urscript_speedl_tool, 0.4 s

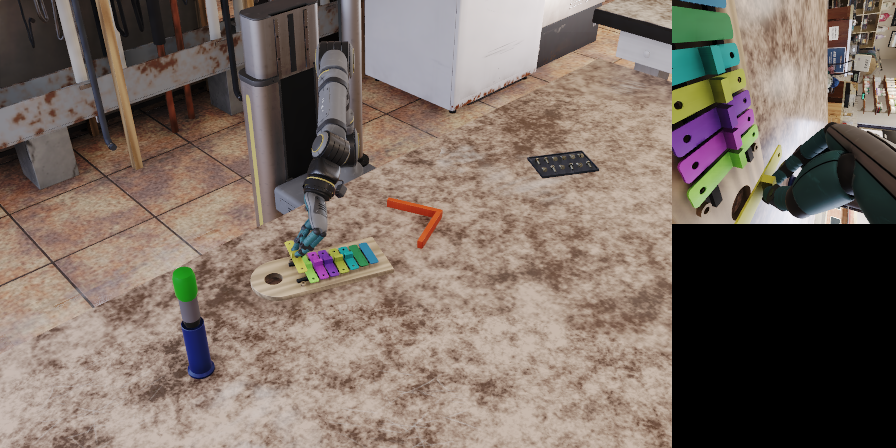R -106 901 1186, -62 76 -22, 33 0 -94, 0, tips 13 32 104, 14 48 105, 6 37 56. Base. Camera 967, -2 58 82, 100 3 0

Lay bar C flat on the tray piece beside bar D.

speedl(in_tool([0.014, 0.004, 0.016, 0.00, 0.01, 0.00]), a=5)
rq_move(255)
set_thumb([0.000, 0.000, 0.000])
set_index([0.000, 0.000, 0.000])
set_middle([0.000, 0.000, 0.000])
set_base([0.000, 0.000, 0.000])
